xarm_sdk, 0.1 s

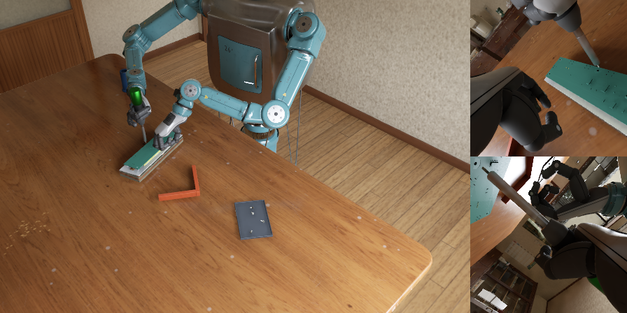R 616 -99 184, 98 17 -5, -17 99 2, 0, tips 35 64 103, 20 38 68, 6 37 67. L 543 3 73, 0 0 -100, -99 17 0, 2, tips 18 -34 106, 18 -59 108, 6 -43 74. Base. Camera 1345 928 1044, -60 -48 -64, -62 79 -1
right.set_servo_cartesian([616.4, -99.4, 183.9, 161.4, 86.8, 171.3])
right.set_gripper_position(0)
right.move_thumb(35.1, 63.9, 102.8)
right.move_index(20.1, 37.9, 67.6)
right.move_middle(5.7, 37.3, 67.1)
left.set_servo_cartesian([543.3, 2.6, 72.9, 180.0, 0.3, -99.9])
left.set_gripper_position(18)
left.move_thumb(17.8, -34.4, 106.1)
left.move_index(18.4, -59.5, 107.9)
left.move_middle(6.3, -43.4, 74.3)
base.move(0.0, 0.0, 0.0)

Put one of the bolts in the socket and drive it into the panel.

right.set_servo_cartesian([618.4, -96.7, 181.0, 162.5, 86.5, 172.4])
right.move_thumb(34.5, 65.2, 101.9)
right.move_index(21.3, 47.0, 56.7)
right.move_middle(6.0, 44.4, 58.2)
left.set_servo_cartesian([543.2, 2.6, 73.0, 180.0, 0.3, -99.9])
left.set_gripper_position(21)
left.move_thumb(17.8, -34.5, 106.1)
left.move_index(17.8, -59.7, 108.2)
left.move_middle(6.3, -43.2, 73.8)
